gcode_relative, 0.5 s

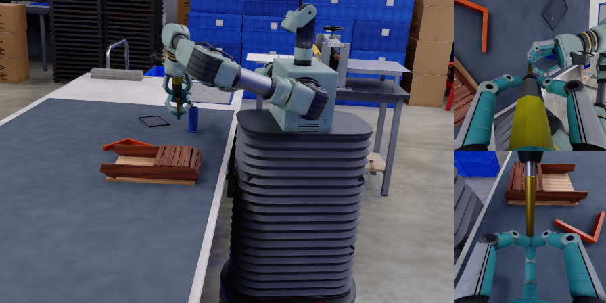R 452 -164 113, 7 82 -58, 84 -36 -41, 0, tips 0 -8 131, 7 5 132, -7 4 131. L 458 -100 232, -4 -50 -86, 8 -86 50, 27, tips 0 21 145, 18 -12 145, -19 -11 145. Base. Camera 482 1782 652, -11 -94 -33, -99 10 5

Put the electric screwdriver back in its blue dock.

T1 M100 (thumb) 0.0 2.2 -1.3
T1 M100 (index) -3.5 -2.2 -2.6
T1 M100 (middle) 2.9 -1.7 -3.2
T2 G91 G1 X1.2 Y5.5 Z8.9 A-0.1 B0.8 C1.5 S11.6
T2 M100 (thumb) -1.0 -0.3 0.2
